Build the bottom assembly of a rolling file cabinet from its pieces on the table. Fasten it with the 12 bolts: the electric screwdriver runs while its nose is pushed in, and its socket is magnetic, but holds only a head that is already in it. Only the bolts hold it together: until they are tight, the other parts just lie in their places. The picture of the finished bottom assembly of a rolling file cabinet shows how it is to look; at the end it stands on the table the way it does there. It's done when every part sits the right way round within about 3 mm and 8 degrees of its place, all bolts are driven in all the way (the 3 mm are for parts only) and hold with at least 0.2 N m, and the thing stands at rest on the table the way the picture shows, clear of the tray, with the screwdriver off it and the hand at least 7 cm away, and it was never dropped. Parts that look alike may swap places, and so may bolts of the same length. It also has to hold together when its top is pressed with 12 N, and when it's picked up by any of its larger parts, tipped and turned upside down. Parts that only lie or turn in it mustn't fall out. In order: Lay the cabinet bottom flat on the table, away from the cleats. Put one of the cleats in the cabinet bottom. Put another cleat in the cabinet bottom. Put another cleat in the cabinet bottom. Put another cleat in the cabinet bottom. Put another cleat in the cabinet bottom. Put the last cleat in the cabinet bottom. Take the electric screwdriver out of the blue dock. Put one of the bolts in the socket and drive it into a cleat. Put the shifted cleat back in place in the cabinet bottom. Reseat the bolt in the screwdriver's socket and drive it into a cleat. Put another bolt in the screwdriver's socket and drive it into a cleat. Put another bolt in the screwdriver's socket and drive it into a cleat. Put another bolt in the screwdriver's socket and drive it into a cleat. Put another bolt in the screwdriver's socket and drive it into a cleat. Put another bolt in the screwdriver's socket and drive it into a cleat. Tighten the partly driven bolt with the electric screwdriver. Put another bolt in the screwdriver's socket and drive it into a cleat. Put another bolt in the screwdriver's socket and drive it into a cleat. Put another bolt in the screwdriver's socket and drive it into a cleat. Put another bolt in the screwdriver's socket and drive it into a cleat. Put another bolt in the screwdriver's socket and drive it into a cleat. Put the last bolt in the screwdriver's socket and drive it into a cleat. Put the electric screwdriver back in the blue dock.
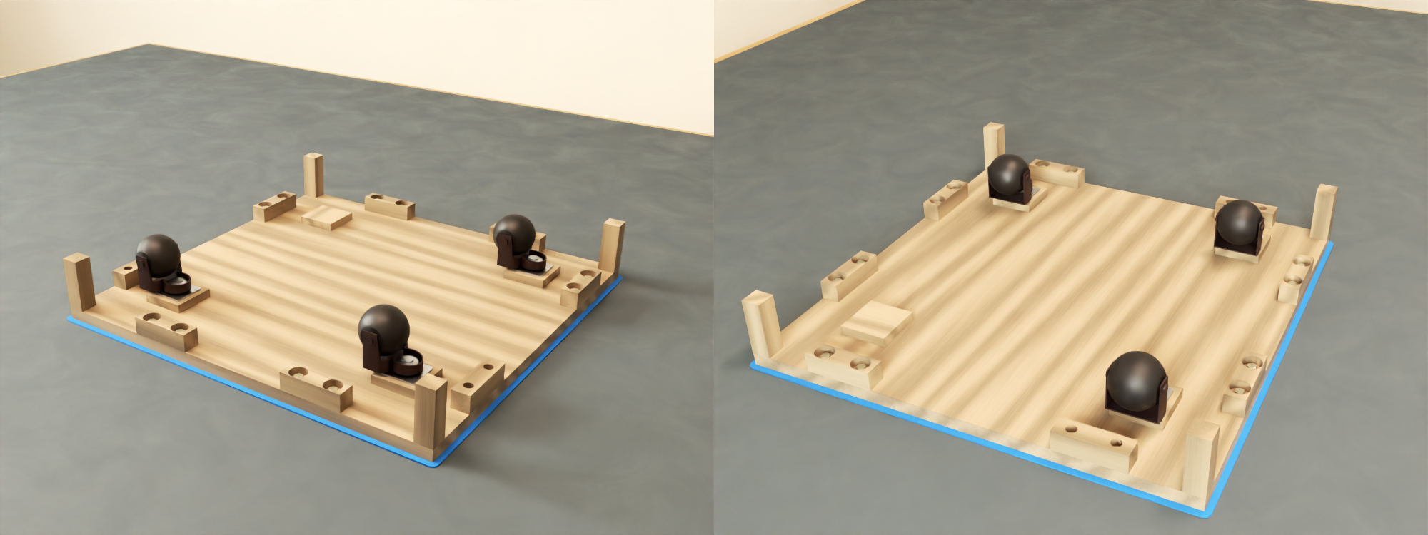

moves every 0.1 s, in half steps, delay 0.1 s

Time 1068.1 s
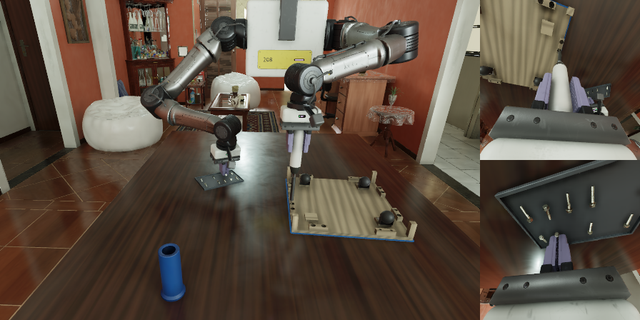C523 R489614491488597521409498458002e425557527 L543570434497600499400497500030e612503470

hold
hold
L501500498
L501502498
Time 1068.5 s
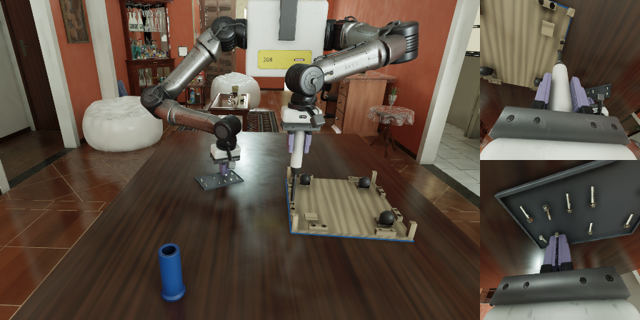C523 R489614491488597521409498458002e425557527 L543570433497600499400497500030e612503470

hold
L500502500
L500502500
hold
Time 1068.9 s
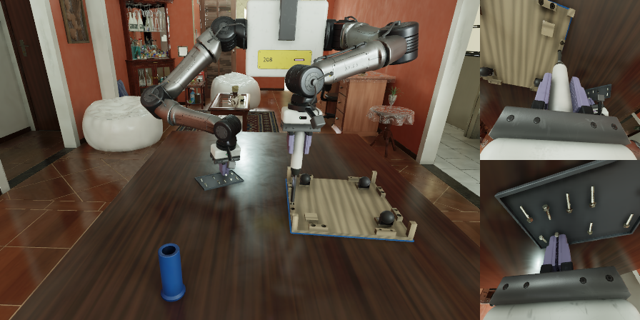C523 R489614491488597521409498458002e425557527 L543571433497600499400497500030e612503470

L501500498
hold
hold
hold
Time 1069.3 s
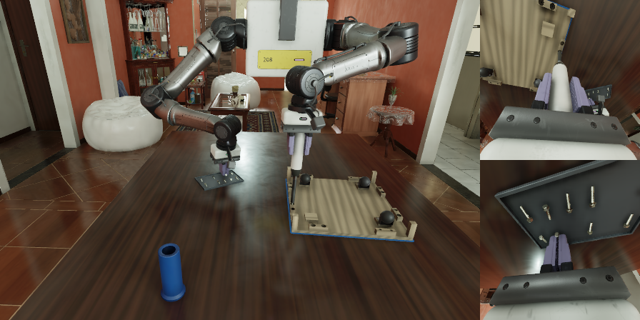C523 R489614491488597521409498458002e425557527 L543572433497600499400497500030e612504470

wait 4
R498496499
R498484499 L500502500
R499474497 L500504500
R501470498
R502476501 L500502500
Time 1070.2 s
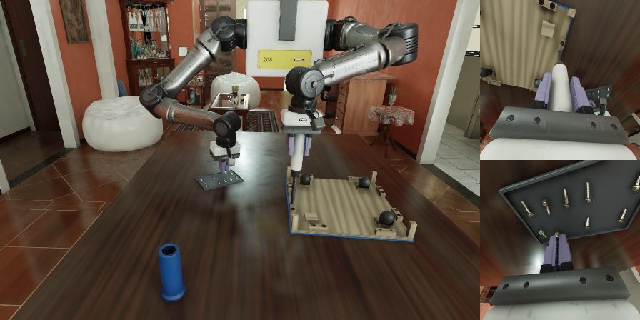C523 R488611491488597521409498458002e424557526 L543572433497600499400497500030e612504470

R502486501 L500504500
hold
hold
hold
hold
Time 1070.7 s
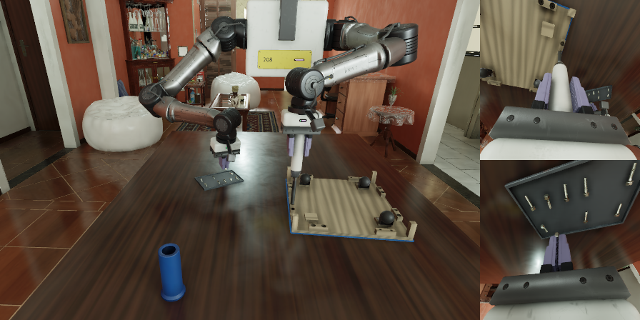C523 R489608491488597521409498458002e423556526 L543573433497600499400497500030e612504470

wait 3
L502502501
hold
L501502503
hold
L501502503
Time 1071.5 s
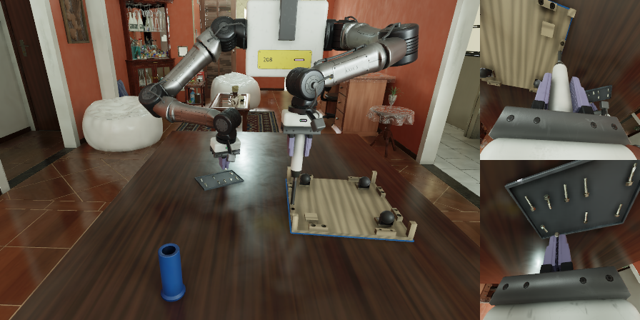C523 R489608491488597521409498458002e424556526 L543573433497600499400497500030e613504470

L501502503
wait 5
L501502503
hold
L501500504
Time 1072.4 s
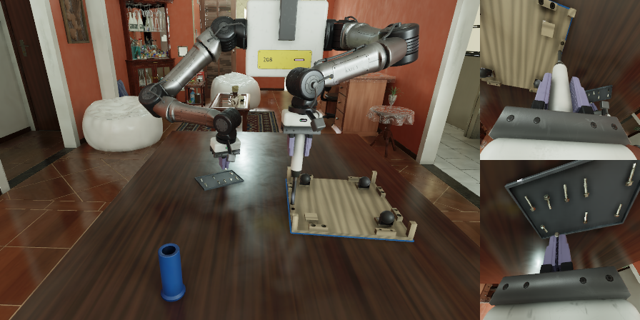C523 R489608491488597521409498458002e424556526 L543573433497600498400497500030e613504470

hold
hold
L499498502
hold
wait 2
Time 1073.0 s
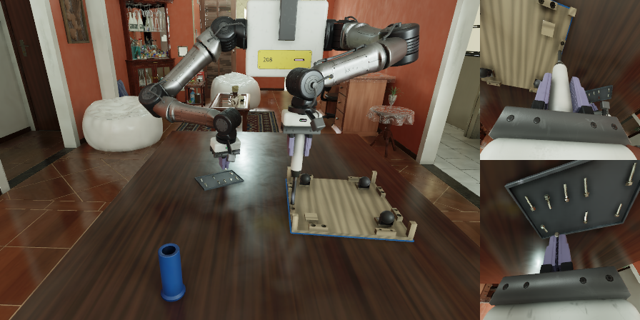C523 R489608491488597521409498458002e424556526 L543573434497600498400497500030e613504470

hold
hold
hold
hold
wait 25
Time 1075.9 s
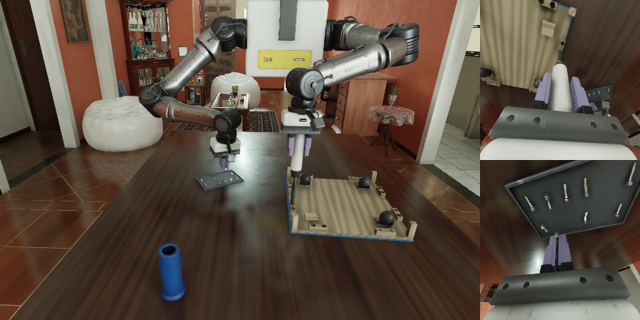C523 R489608491488597521409498458002e424556526 L543573434497600498400497500030e613504470

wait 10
L500500500
L500504500
L500508500
L500510500
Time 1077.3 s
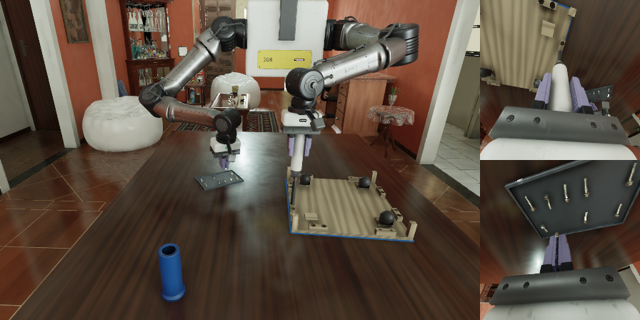C523 R489608491488597521409498458002e424556526 L543573434497600498400497500030e613504470

L500510500
L499510502
L501510503
hold
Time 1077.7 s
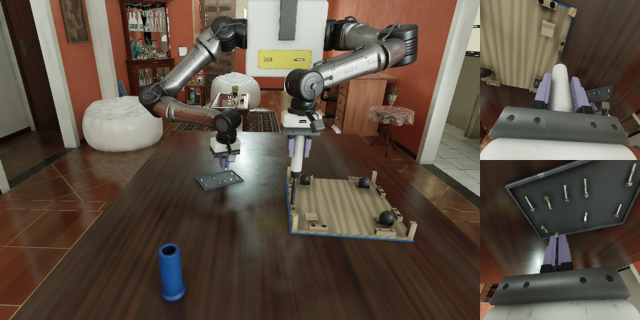C523 R489608491488597521409498458002e424556526 L543573433497600499400497500030e612505470

hold
hold
hold
hold
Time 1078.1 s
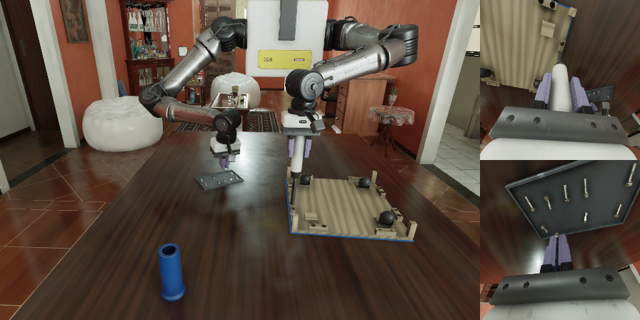C523 R489608491488597521409498458002e424556526 L543574434497600499400497500030e612505470

hold
hold
hold
L501508503
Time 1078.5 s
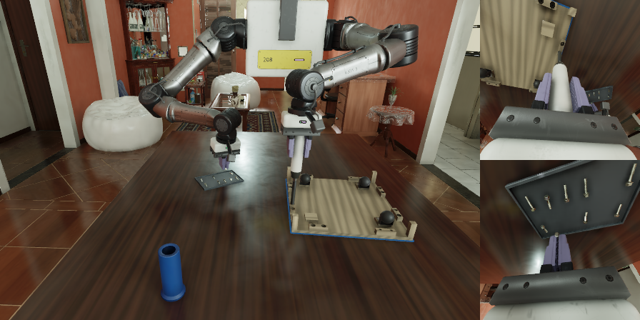C523 R489608491488597521409498458002e424556526 L543574434497600499400497500030e612505470

hold
hold
hold
L502508501
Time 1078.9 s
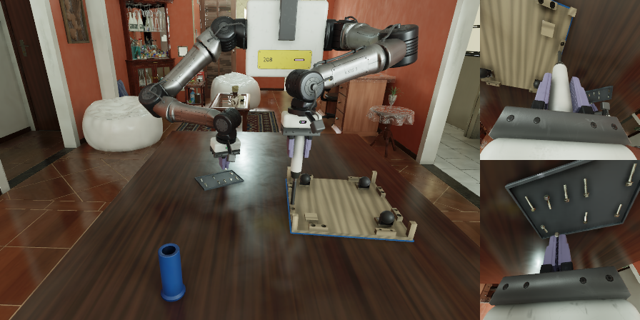C523 R489608491488597521409498458002e424556526 L543574434497600499400497500030e613505470

hold
L501508503
hold
hold
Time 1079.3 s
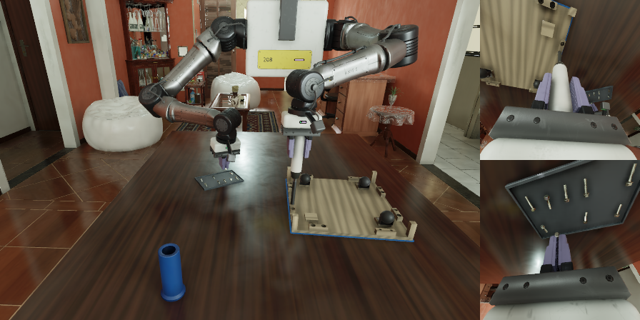C523 R489608491488597521409498458002e424556526 L543574434497600499400497500030e613505470

hold
hold
hold
hold
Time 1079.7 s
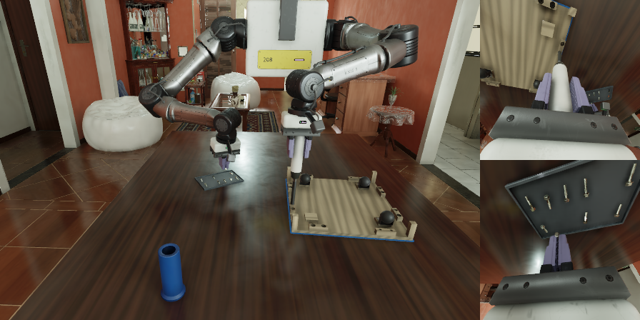C523 R489608491488597521409498458002e424556526 L543574434497600499400497500030e613505470

hold
hold
hold
hold
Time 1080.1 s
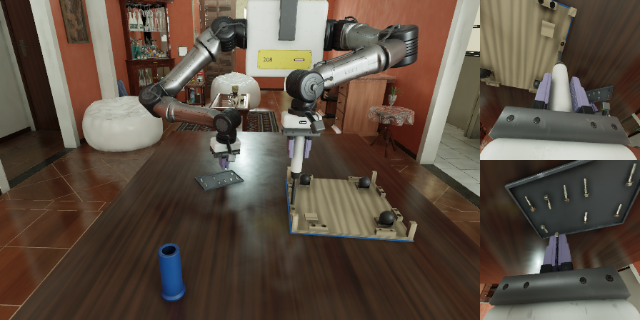C523 R489608491488597521409498458002e424556526 L543574434497600499400497500030e613505470

hold
hold
hold
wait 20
R500500500
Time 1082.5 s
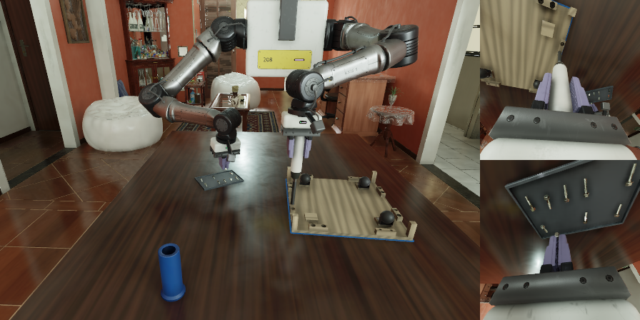C523 R489608491488597521409498458002e424556526 L543574434497600499400497500030e613505470

R504496482498492499500 L501508503
R511488457498484499500
R516480429498474499500 L501508503
R517476408499466497500
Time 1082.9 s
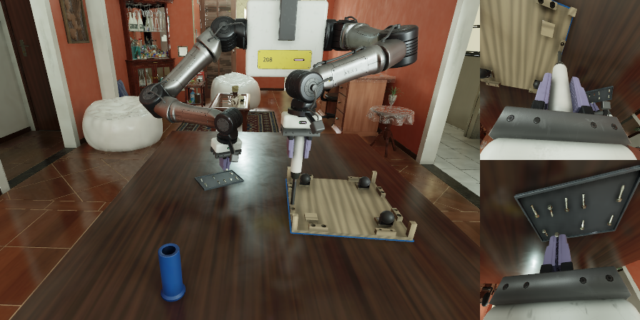C523 R490607485487597520413498451002e425555523 L543574434497600498400497500030e613505470

R521476397497460497500 L501508503
R526478393497458497500
R529480392493458496500
R528482389491458490500
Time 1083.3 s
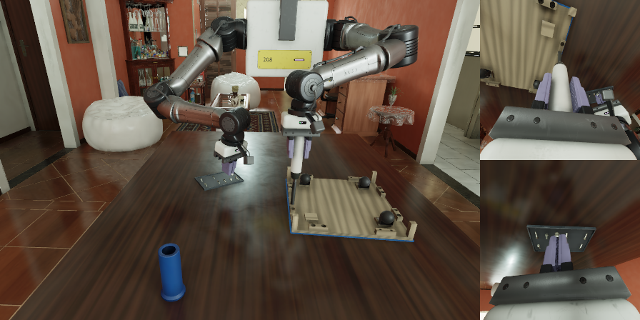C523 R495602464484598514430499429002e433553510 L543574434497600499400497500030e613505470

R526482393487456483500
R528480400485454476500 L499508502
R528480419482456466500
R527484435481462457500 L501510503
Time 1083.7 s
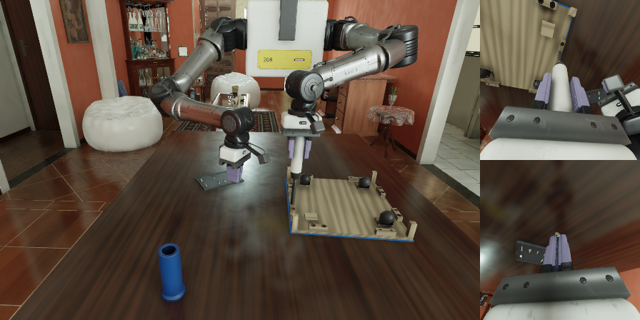C523 R501598443494600502455499410002e441548499 L543574434497600499400497500030e613505470

R519490462480470449500
R518494485480476442500
R518498508482482437500
R517500523482488435500
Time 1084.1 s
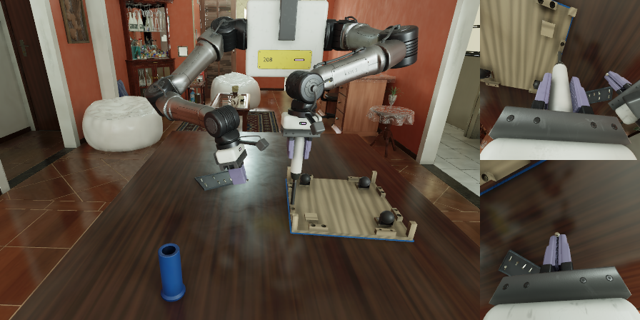C523 R506595436531595491475499403002e438548502 L543575434497600499400497500030e613506470

R517502536485492433500
R517502544487494434500
R515502548487496432500
R512504551489498435500 L501508503
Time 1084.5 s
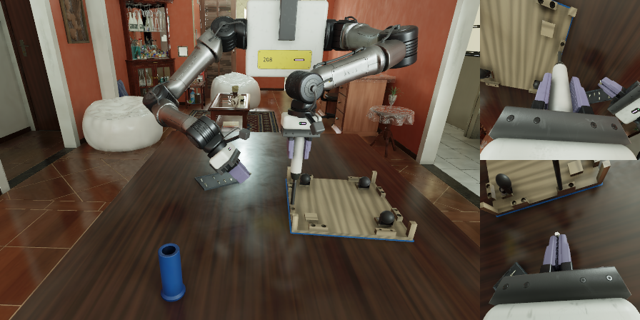C523 R509594443570569485481498402002e431556516 L543575434497600499400497500030e612506470

R508506545489500445500
R505504534493500458500
R504502518496500475500
R502500507
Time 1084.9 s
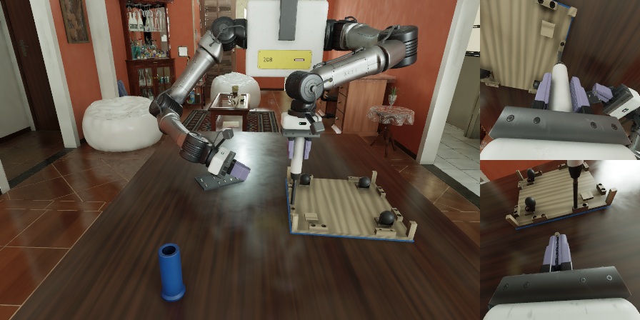C523 R510595451590540482481499402002e431565530 L543575434497600498400497500030e612506470

hold
R499500502
hold
hold
hold
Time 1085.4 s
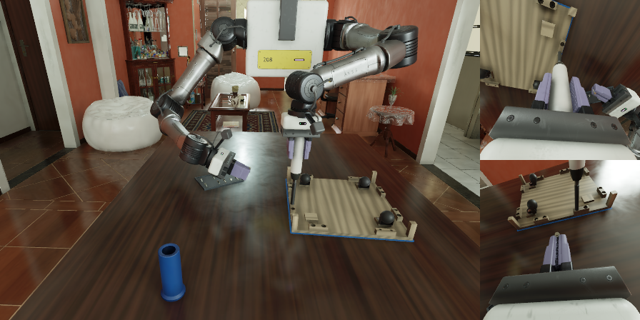C523 R510595451591538481481498402002e432566532 L543575434497600499400497500030e612506470

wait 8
L502500501
L502490501
L502480501
L502470501
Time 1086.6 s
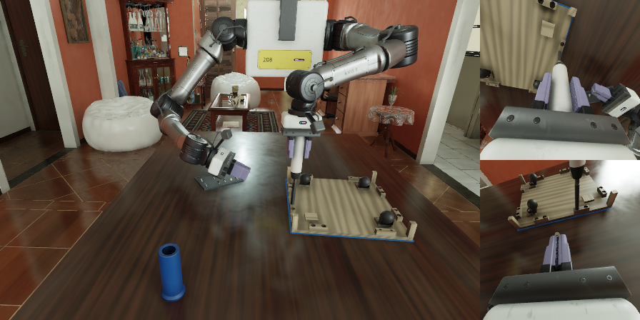C523 R510595451591538482481498402002e432566532 L543574434497600498400497500030e613505470

L502464501
L500466500
L500476500
Le498486499
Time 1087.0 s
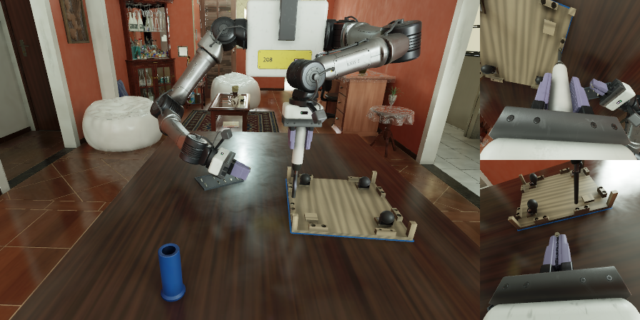C523 R510595451591538482481498402002e432566532 L544567434497600499400497500030e614502470

Re503506503
hold
hold
hold
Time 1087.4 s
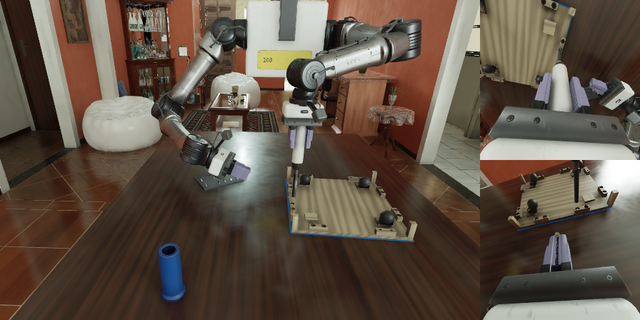C523 R510595452591538482481499402002e432567532 L544567434497600499400497500030e614501470

hold
hold
hold
hold
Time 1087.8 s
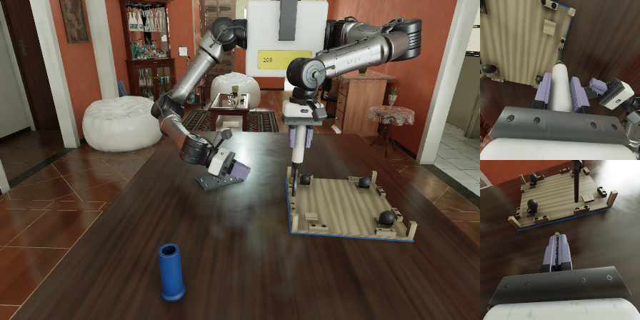C523 R510595451591538482481498402002e432567532 L544567434497600499400497500030e614501470

hold
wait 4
L500492500
L498474499
L499450497
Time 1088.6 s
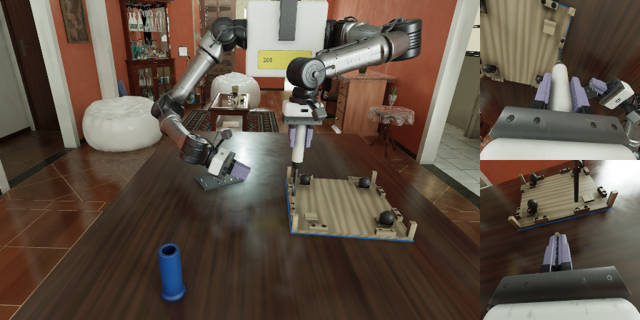C523 R510595451591538482481498402002e432567532 L544566434497600499400497500030e614501470

L497424501500502500500e504452501
Re500500500 L492412506500504500500
L476424515500508500500
L456446523500514500500
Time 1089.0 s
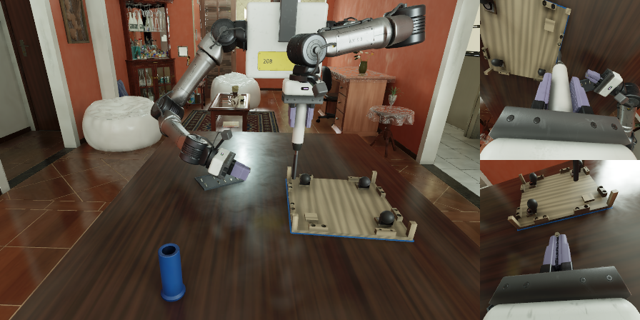C523 R510595451591538482481498402002e431568532 L543551435497600499400497502030e615493470

L433478534500520500500
L419492544500524500500
L413500550500526500500
L415500551500526500500
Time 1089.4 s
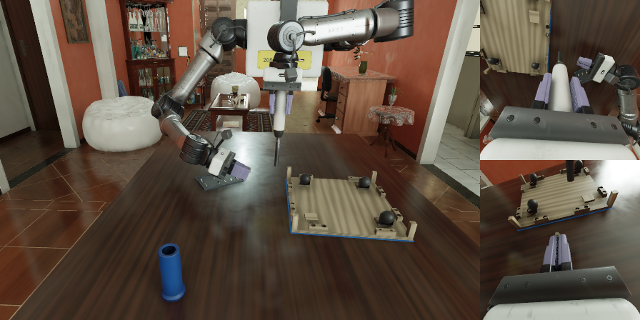C523 R510595451591538482481498402002e432567532 L529547442497600499401497517030e606489470

L423498545500524500500
L437500535500520500500
L461504522500512500500
L481508512500506500500
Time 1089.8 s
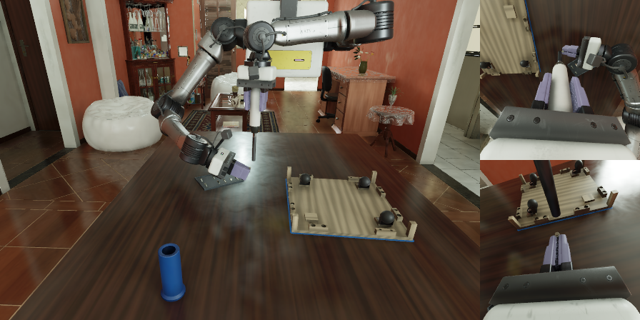C523 R510595451591538482481498402002e432567532 L514547451497600500405498532030e593491470

hold
hold
L500498500
hold
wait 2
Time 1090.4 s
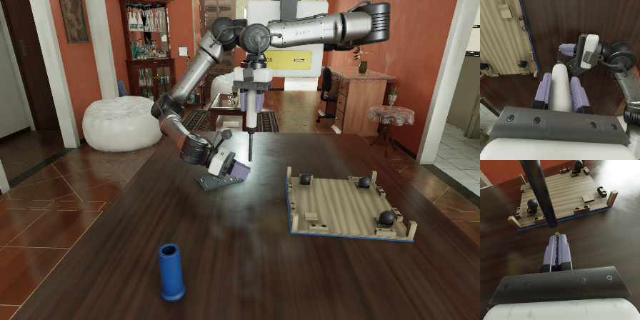C523 R510595451591538482481498402002e432567532 L513548452497600500406498533030e591492470

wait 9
L500500500
L500506500e500496500
L500512500
L500516500
L502518501
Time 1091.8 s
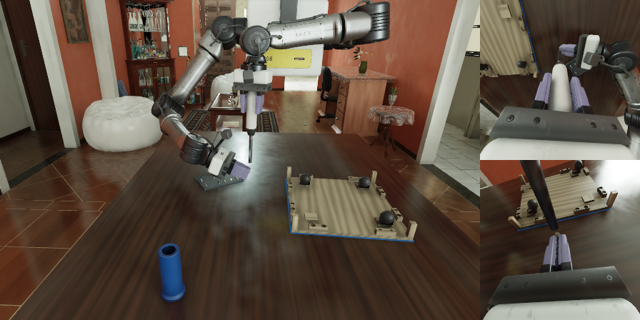C523 R510595451591538482481498402002e432566532 L513550452497600500406498533030e591491470

L502510501
R500498500
hold
hold
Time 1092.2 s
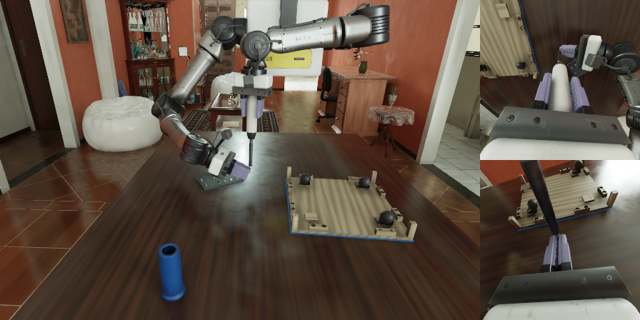C523 R510595451591538482481498402002e432566532 L513552452497600500406498533030e591493470

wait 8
L498500499
L496502499
L498504499
L501502498
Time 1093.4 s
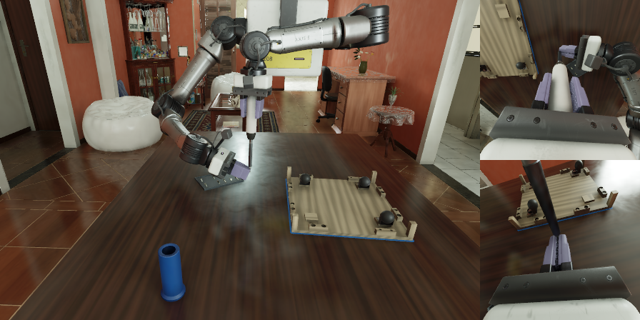C523 R510595451591538482481498402002e432566532 L513552452497600500406498533030e591493470

L501502498
L501502498
R498500499501496498500
R498498499501492498500
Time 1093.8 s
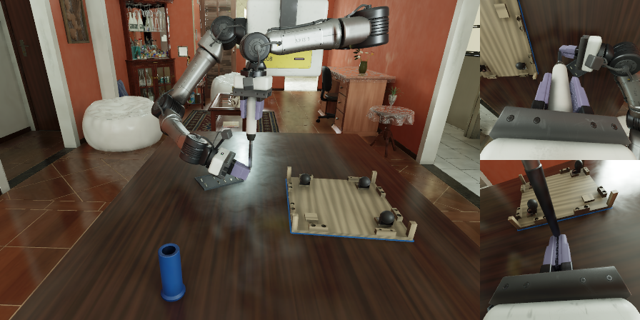C523 R510595451591538482481499402002e432566532 L513553452497600500406497533030e591494470

R499500497500490500500
R501500498500492500500
R500500500500500500500
R499500502500508500500 L500498500
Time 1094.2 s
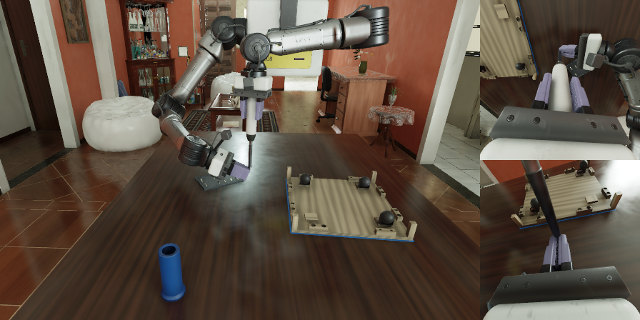C523 R510595451592538487486499401002e433566530 L513553452497600500406497533030e591494470

R499500502500512500500
R500500500500512500500 L500498500498500499500
R500498500500512500500
R498500499500512500500
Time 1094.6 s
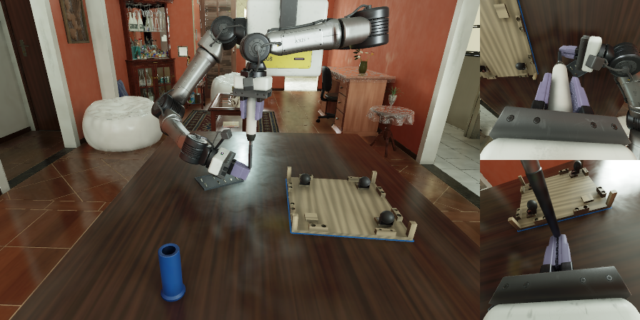C523 R510595451590538480479499402002e432566532 L513553452497600500406497533030e591494470

R497500501500504500500
R500500500500496500500
R501500498500490500500
R499500497500490500500
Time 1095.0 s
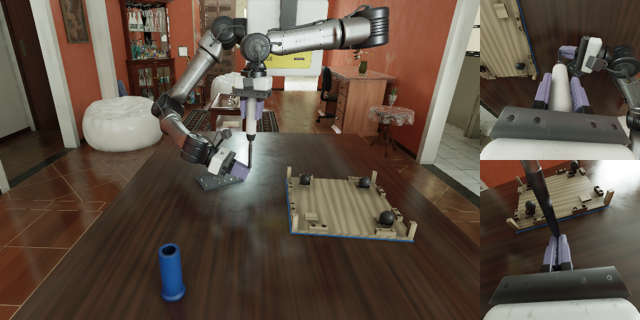C523 R510595451590538478477499403002e432566534 L513553452497600500406497533030e591494470

R498500499
hold
L500498500
hold
hold
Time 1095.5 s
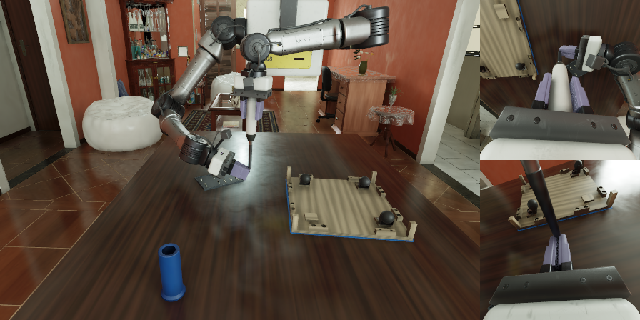C523 R510595451591538482480499402002e432566532 L513553452497600500406497533030e591494470

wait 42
R500500500500500500515
R500500500500500500508
hold
hold
R489500501
